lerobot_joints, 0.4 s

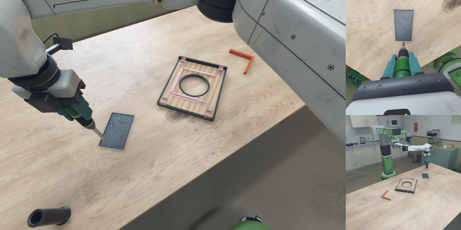R joints 15 93 -93 85 -87 87 98, 789 255 235, 1 -1 -100, -48 -88 0, 31. Torso joints 413. Base. Head -31 59. Camera 500 160 558, 44 -27 -86, -52 -85 0
{"j1.pos": 15.0, "j2.pos": 93.3, "j3.pos": -93.1, "j4.pos": 84.6, "j5.pos": -87.2, "j6.pos": 87.4, "j7.pos": 98.0, "grip.pos": 33, "t1.pos": 412.5, "forward.pos": 0.0, "left.pos": 0.0, "turn_left.pos": 0.0, "pan.pos": -31.3, "tilt.pos": 59.2}

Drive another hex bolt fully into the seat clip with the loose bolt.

{"j1.pos": 30.7, "j2.pos": 92.3, "j3.pos": -92.1, "j4.pos": 98.3, "j5.pos": -88.9, "j6.pos": 87.8, "j7.pos": 74.8, "grip.pos": 0, "t1.pos": 417.1, "forward.pos": 0.0, "left.pos": 0.1, "turn_left.pos": 0.0, "pan.pos": -31.3, "tilt.pos": 59.2}
